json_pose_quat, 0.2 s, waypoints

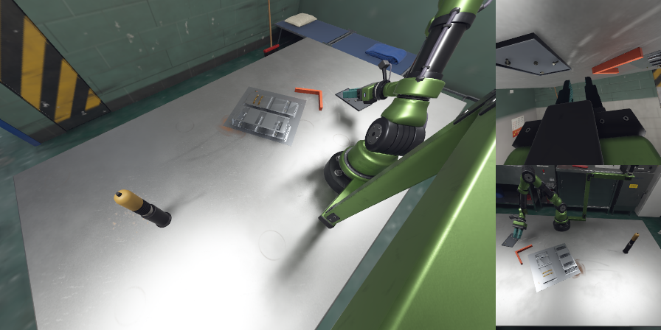R 231 -338 60, 78 -19 -59, 23 97 -1, 27. Camera 31 455 531, 39 -35 -85, -66 -75 0
{"arm": {"position": [0.231, -0.338, 0.060], "rotation": [0.447, 0.103, 0.887, -0.056], "gripper": 0.027}}

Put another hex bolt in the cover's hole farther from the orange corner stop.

{"arm": {"position": [0.215, -0.369, 0.050], "rotation": [0.484, 0.218, 0.837, -0.134]}}
